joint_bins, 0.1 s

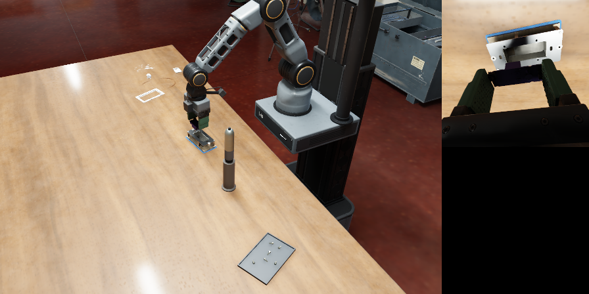R joints 1 23 110 0 47 -10, 483 -5 94, -1 -1 -100, -17 99 -1, 66. Torso joints 405. Base. Camera 944 1158 934, -34 -71 -61, -90 43 0

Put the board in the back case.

126 131 129 128 125 129 172 128 128 128 128
